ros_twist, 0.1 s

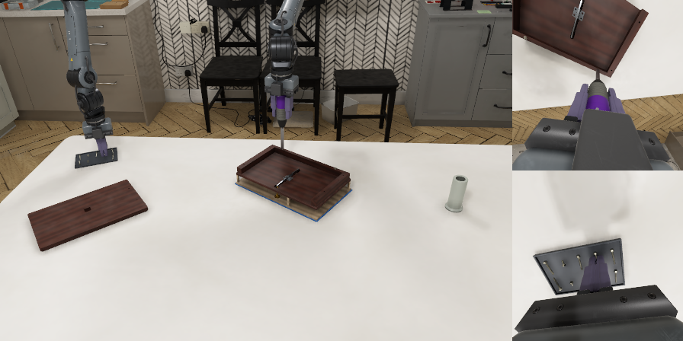R -32 -463 15, 0 0 -100, -7 100 0, 2. L 214 147 197, -1 0 -100, -61 -79 1, 35. Base. Camera 1465 -169 812, -83 15 -54, 20 98 -5

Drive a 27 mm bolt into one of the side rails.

right_twist: {linear: {x: 0.001, y: 0.001, z: 0.005}, angular: {x: 0.00, y: 0.00, z: 0.00}}
right_gripper: {position: 0.000}
left_twist: {linear: {x: 0.000, y: 0.000, z: -0.006}, angular: {x: 0.00, y: 0.00, z: 0.00}}
left_gripper: {position: 0.025}
cmd_vel: {linear: {x: 0.000, y: 0.000}, angular: {z: 0.00}}
